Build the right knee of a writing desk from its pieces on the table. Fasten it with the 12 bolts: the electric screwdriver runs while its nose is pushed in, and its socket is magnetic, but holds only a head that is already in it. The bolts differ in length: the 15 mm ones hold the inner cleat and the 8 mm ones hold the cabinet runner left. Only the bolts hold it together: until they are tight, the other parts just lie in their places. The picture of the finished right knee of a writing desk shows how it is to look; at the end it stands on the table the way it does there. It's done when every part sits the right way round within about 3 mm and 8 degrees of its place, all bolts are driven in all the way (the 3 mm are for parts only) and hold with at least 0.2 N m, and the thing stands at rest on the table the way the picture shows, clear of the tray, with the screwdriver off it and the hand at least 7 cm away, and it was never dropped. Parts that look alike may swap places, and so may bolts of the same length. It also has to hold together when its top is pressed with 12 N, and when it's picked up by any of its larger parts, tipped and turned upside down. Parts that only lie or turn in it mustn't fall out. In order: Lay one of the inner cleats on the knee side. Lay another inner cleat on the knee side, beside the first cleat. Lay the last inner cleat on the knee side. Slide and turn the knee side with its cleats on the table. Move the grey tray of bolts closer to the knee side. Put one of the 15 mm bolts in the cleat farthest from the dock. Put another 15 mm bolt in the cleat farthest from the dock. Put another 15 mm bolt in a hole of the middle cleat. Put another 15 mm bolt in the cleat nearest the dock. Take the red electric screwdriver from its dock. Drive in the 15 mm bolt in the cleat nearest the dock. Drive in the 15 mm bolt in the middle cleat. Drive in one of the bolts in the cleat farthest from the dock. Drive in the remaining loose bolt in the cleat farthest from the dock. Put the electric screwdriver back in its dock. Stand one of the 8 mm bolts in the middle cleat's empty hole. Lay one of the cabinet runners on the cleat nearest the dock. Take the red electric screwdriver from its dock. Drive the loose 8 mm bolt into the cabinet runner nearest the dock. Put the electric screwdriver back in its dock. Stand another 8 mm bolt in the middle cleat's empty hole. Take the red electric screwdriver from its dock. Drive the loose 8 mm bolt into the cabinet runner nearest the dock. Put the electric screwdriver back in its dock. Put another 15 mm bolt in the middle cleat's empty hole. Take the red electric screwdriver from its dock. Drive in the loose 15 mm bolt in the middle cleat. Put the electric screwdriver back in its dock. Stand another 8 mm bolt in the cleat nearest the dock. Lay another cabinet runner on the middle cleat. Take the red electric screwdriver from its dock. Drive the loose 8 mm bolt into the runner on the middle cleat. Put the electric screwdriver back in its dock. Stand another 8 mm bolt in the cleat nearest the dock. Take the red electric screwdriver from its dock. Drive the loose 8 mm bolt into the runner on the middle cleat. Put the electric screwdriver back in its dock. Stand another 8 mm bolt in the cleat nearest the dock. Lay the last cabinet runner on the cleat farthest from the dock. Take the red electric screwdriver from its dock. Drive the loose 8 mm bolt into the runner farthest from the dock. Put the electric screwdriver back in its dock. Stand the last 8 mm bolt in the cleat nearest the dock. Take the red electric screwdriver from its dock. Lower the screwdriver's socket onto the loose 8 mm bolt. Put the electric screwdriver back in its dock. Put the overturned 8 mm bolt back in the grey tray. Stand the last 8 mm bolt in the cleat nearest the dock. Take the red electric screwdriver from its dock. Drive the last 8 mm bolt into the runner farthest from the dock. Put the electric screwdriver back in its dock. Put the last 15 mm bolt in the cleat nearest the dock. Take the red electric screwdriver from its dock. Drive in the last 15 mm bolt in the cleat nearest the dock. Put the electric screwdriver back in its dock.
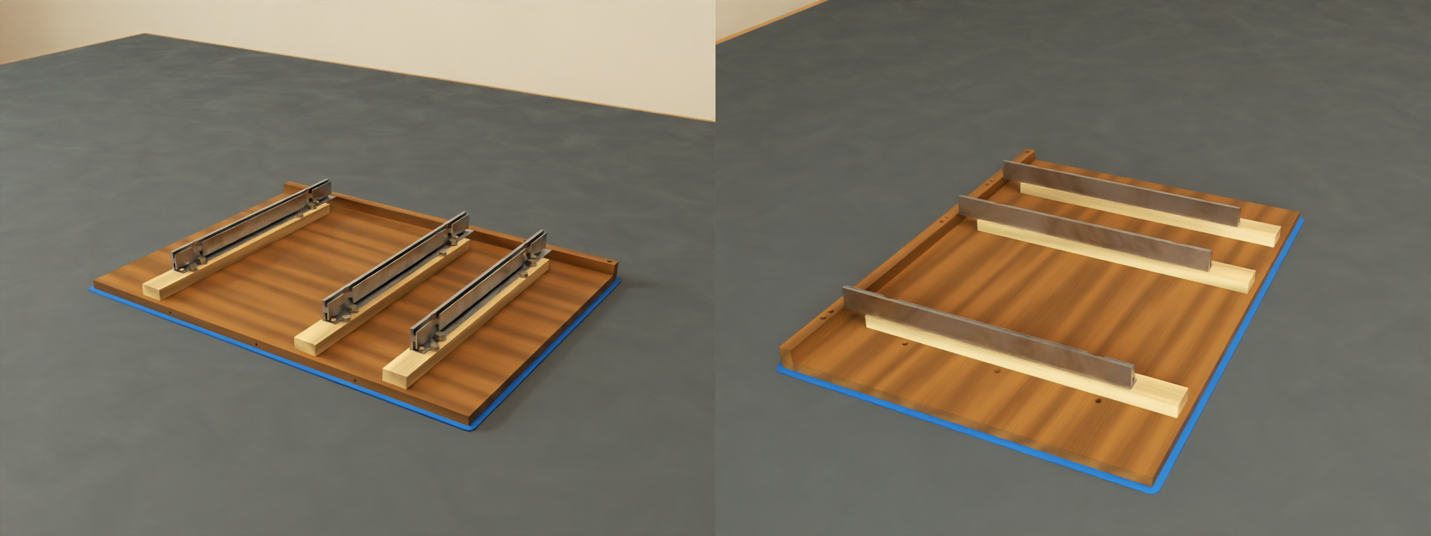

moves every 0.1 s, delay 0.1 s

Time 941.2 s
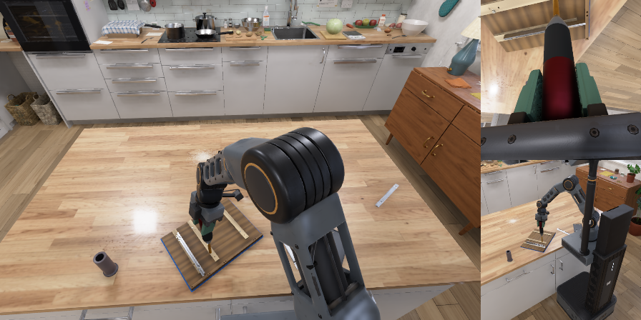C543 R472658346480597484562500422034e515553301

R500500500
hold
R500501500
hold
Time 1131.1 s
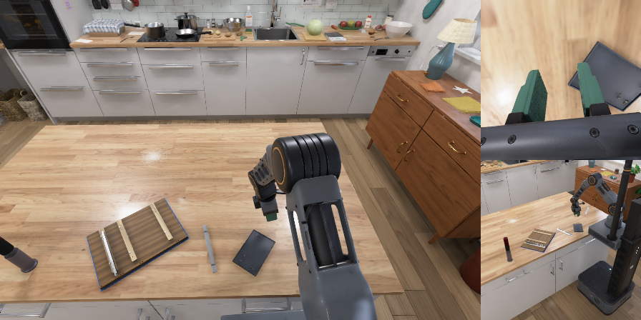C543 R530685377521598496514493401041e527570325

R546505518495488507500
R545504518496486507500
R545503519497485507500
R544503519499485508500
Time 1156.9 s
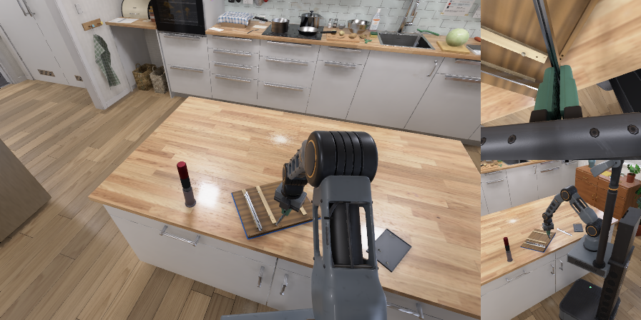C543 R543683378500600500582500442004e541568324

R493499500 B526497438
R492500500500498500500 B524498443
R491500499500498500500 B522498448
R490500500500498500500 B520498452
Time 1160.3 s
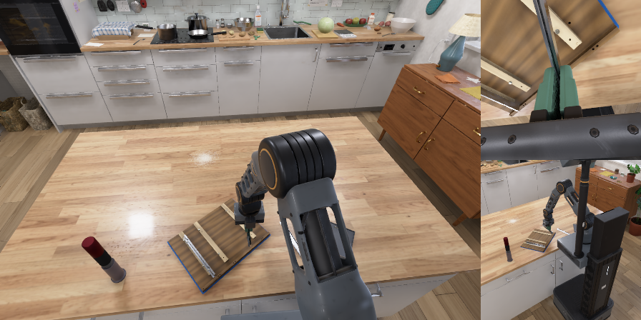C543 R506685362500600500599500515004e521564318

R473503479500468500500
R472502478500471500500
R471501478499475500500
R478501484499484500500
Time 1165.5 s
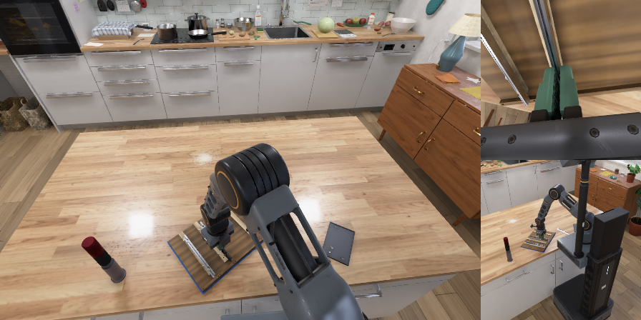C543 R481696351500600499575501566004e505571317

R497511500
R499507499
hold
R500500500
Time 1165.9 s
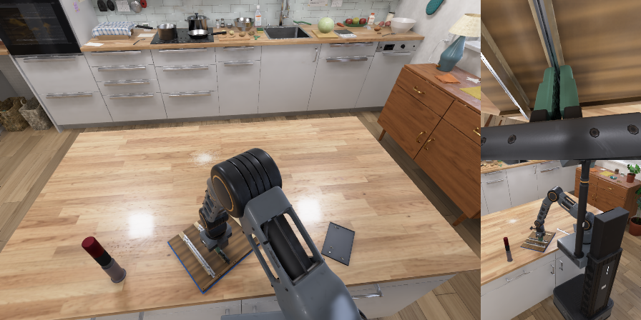C543 R480700352499600499575501566004e502576319

hold
hold
hold
hold
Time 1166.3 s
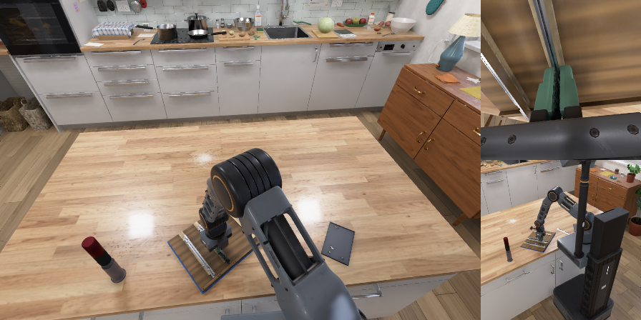C543 R480700352499600499575501566004e502576319

hold
hold
R500501501
R501502501
R500503501
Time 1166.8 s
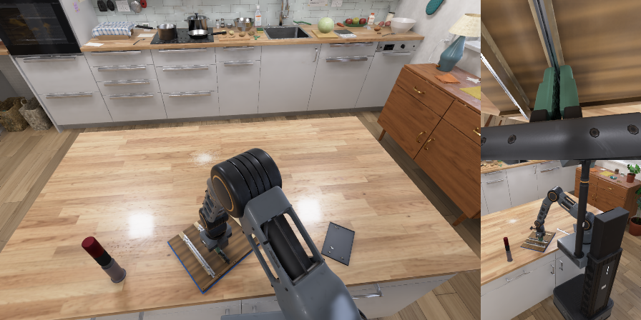C543 R480700352499600499575501566004e502576319

R500503500
R500504500
hold
R501504500
R501505500
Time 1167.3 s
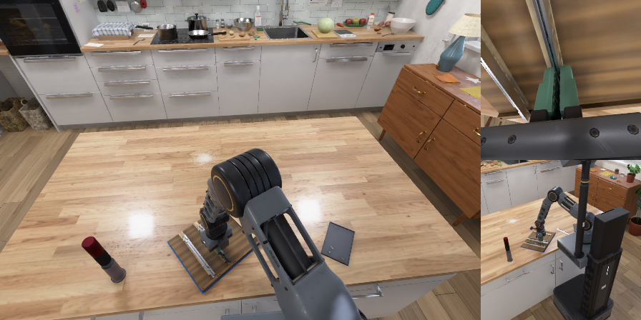C543 R480701352499600500575501566004e502576319

R501504501
hold
hold
R500503501
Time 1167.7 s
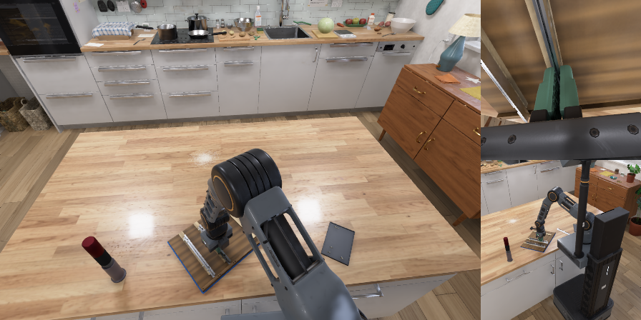C543 R480701352499600499575501566004e502576319

hold
hold
hold
hold
hold
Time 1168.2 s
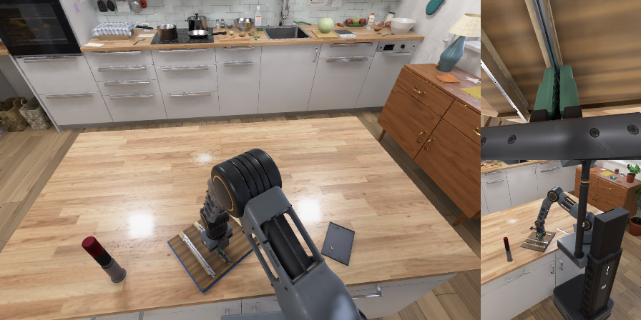C543 R480701352499600499575501566004e502576319

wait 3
R499503501
R499503500
hold
R499503499
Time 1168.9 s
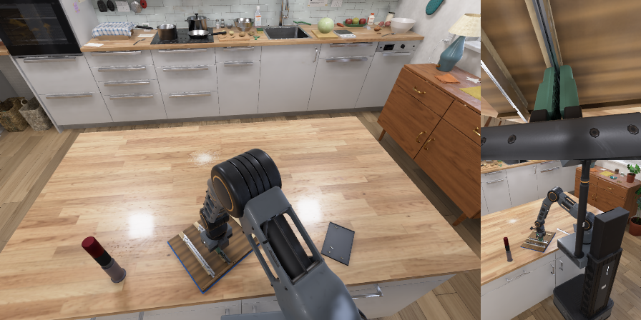C543 R480701352499600499575501566004e502576319

hold
R500503499
R501503500
hold
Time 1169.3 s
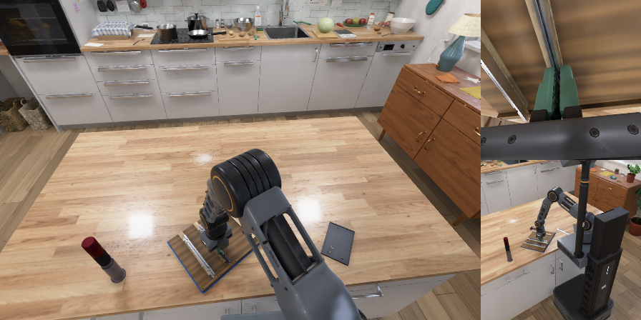C543 R480701352499600500575501566004e502576319

R501503501
hold
R500503501
R499503501
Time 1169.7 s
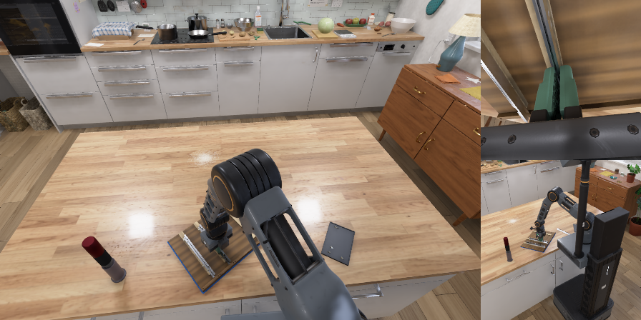C543 R480701352499600499575501566004e502576319

R499503501499499500500
hold
R500503500
R500503500500499499500
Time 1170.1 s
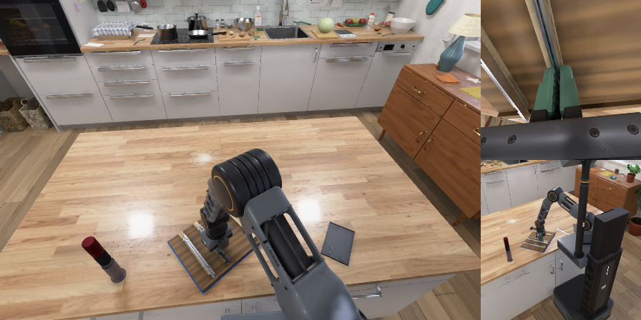C543 R480701352498600499575502566004e502577319

R500503500500500499500
R500503500500501499500
hold
R500503500499501500500
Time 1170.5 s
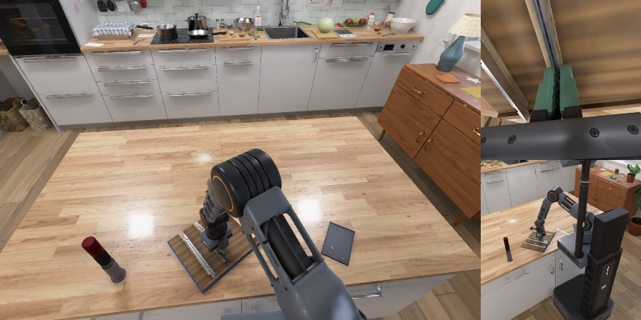C543 R480701352499600499575501566004e502576319

hold
R500504501500500500500
hold
hold
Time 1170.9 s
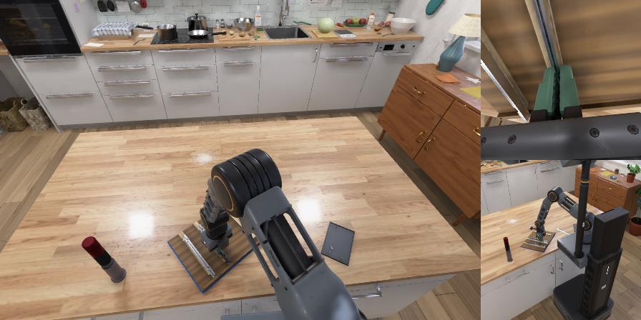C543 R480701352499600499575501566004e502577320

hold
hold
hold
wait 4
R500504502
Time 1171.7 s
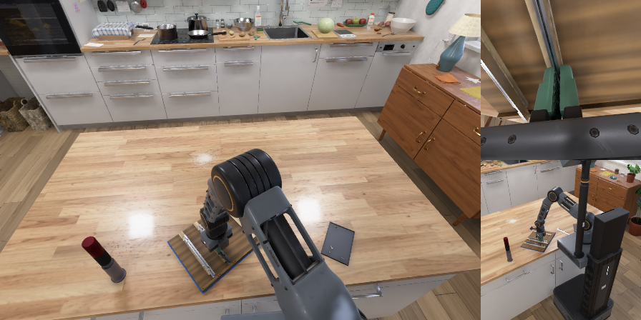C543 R480701352499600499575502566004e502577319

hold
hold
R499504502500500499500
R498504501
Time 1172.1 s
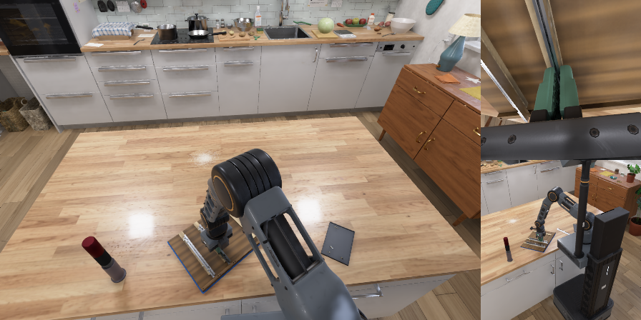C543 R480701352499600499575502566004e502577320

R498504500
R499504499
R500504499
R501504499
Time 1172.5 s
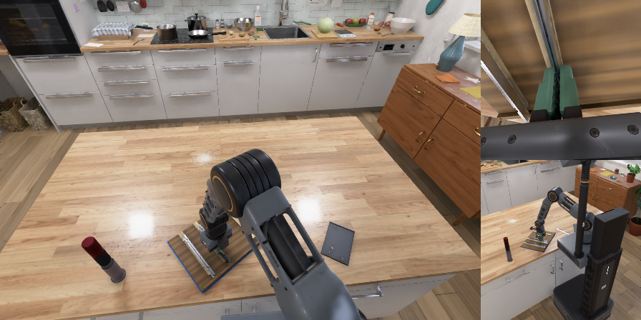C543 R480701352499600499575501566004e502577319

R502503500
R502503501
R502503502
R501503502
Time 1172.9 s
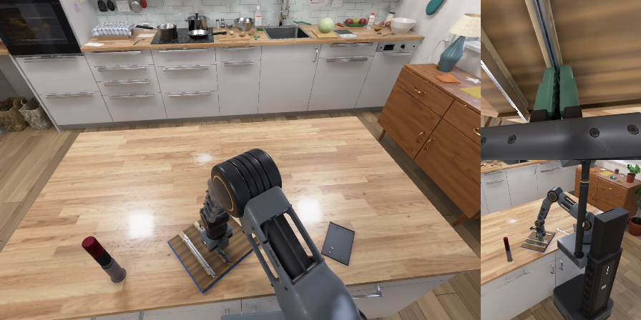C543 R480701352499600499575501566004e502576319

R500503503
R499503502
R499503501500498500500
hold
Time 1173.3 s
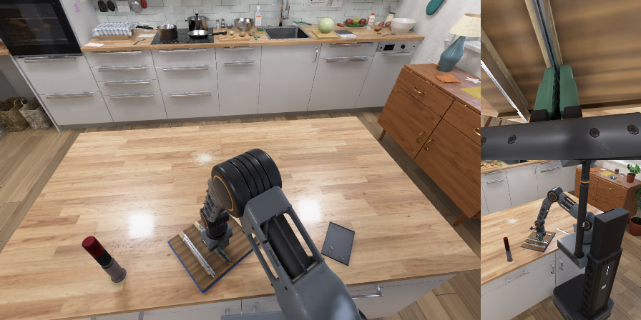C543 R480701352499600499575501566004e502577320

R500504501
R500504501500499499500
R500504501500501499500
R500504501500502500500
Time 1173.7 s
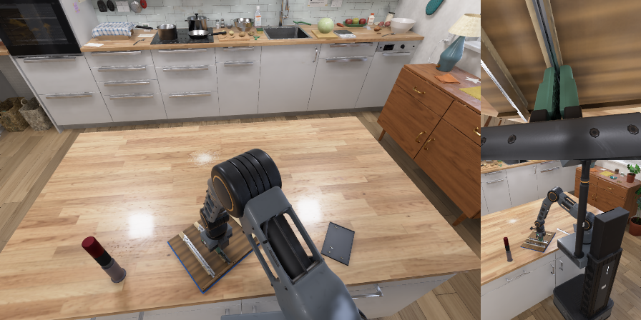C543 R480701352499600499575502566004e502577320

hold
hold
R500504501500501500500
R500504501500500500500
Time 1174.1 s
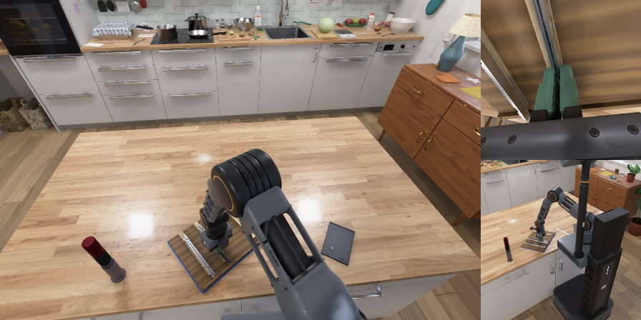C543 R480701352499600499575501566004e502577319

R500504502
hold
R500504501
hold
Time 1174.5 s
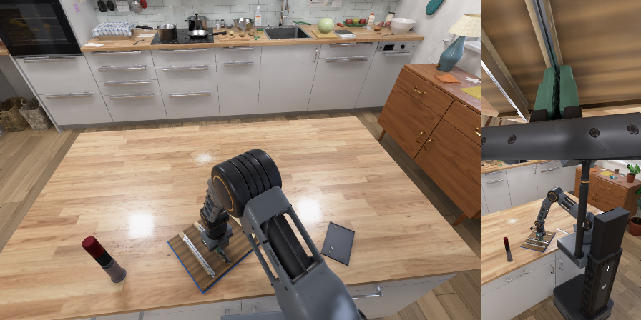C543 R480701352499600499575502566004e502577320

hold
hold
hold
hold
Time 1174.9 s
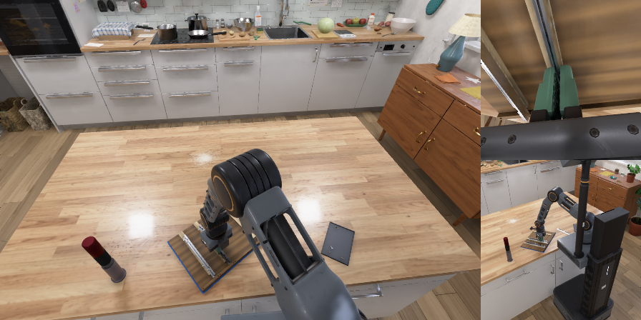C543 R480701352499600499575502566004e502577320

hold
hold
hold
hold
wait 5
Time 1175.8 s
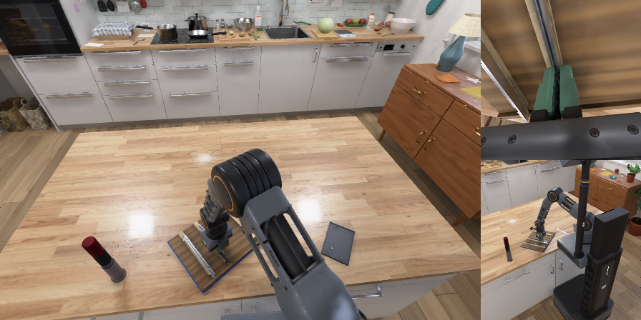C543 R480701352499600499575502566004e502577320

hold
hold
hold
hold
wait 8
